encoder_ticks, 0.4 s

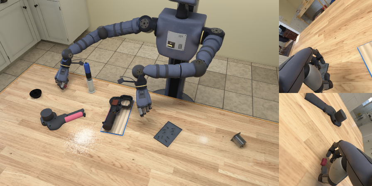R joints 33 71 -31 65 86 -49 -36, 546 -630 9, 4 -18 -98, 98 22 0, 17, tips 17 24 106, 17 70 107, 6 43 74, -10 40 66, -22 39 60. L joints 88 -3 -87 61 49 -98 84, 644 -21 124, -5 13 -99, -90 -44 -1, 16, tips 17 -25 106, 17 -69 107, 6 -44 74, -10 -40 66, -22 -39 60. Torso joints 580. Base. Camera 1352 252 1016, -66 -27 -70, -38 92 0
2419,2858,1694,2783,3024,1490,1639,17,17,24,106,17,70,107,6,43,74,-10,40,66,-22,39,60,3050,2019,1057,2743,2605,935,3004,16,17,-25,106,17,-69,107,6,-44,74,-10,-40,66,-22,-39,60,580,0,0,2048

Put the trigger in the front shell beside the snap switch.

2412,2850,1693,2774,3025,1501,1632,17,17,24,107,17,70,108,6,44,74,-10,40,66,-21,39,59,3050,2019,1056,2743,2605,935,3004,16,17,-25,106,17,-68,107,6,-44,75,-10,-40,66,-21,-39,60,580,0,0,2048
